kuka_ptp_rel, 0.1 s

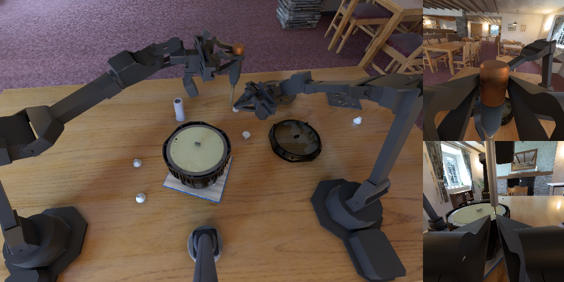R joints 20 21 105 88 90 56, 370 -142 204, -36 93 -3, 93 36 -3, 7. L joints 54 26 56 67 32 114, 366 -124 387, 11 -99 -10, -99 -11 1, 31. Head -6 54. Camera -87 -8 659, 58 -6 -81, -11 -99 0

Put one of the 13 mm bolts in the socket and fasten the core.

R: PTP_REL {A1 -1.10, A2 0.00, A3 -0.26, A4 -0.63, A5 0.86, A6 0.22}
L: GRIP(25.6)
